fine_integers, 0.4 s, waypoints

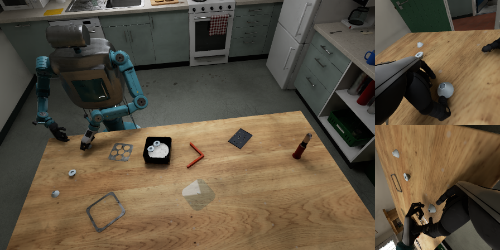R 401 -169 834, 41 88 23, 43 4 -90, 39, tips 15 10 125, 15 83 126, 7 44 74. L 465 -34 782, -11 -25 -96, -91 42 -1, 32, tips 15 -15 108, 16 -79 108, 6 -44 74. Base. Camera 1381 533 1902, -66 6 -75, 12 99 -3
40110,-16925,83425,-13722,316,-6873,3870,1497,977,12453,1502,8319,12563,664,4375,7364,46470,-3424,78238,15621,-24427,2298,3163,1537,-1466,10806,1564,-7895,10844,622,-4363,7426,0,0,0

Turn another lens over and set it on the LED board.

40108,-16929,83430,-13721,314,-6873,3930,1500,964,12452,1499,8296,12562,665,4375,7425,46227,-4098,75416,15637,-24434,2313,3193,1528,-1447,10809,1547,-7908,10846,624,-4364,7438,0,-1,0
